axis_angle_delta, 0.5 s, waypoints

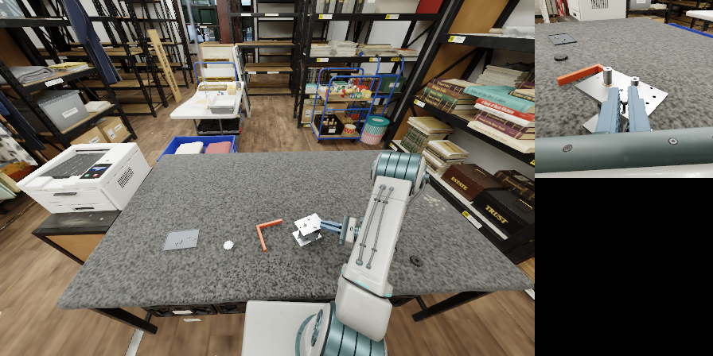R 454 -70 121, 42 89 -17, 91 -40 12, 8. Base. Camera 8 153 765, 75 2 -66, 3 -100 0

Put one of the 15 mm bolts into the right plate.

position: 0.0 0.0 -0.3; gripper: 0.0
base: 0.0 0.0 0.0
